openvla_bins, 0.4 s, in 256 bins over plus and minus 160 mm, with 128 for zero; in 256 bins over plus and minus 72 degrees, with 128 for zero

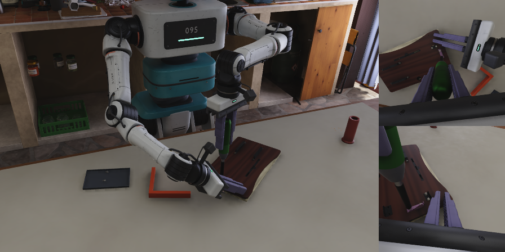R 160 197 1112, 73 32 60, 42 48 -77, 9. L 106 50 1082, -2 86 52, -71 35 -61, 32. Base. Camera 774, 2 -85 -52

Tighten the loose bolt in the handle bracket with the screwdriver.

128 128 128 128 128 128 19 128 131 129 128 128 128 1 128 128 128
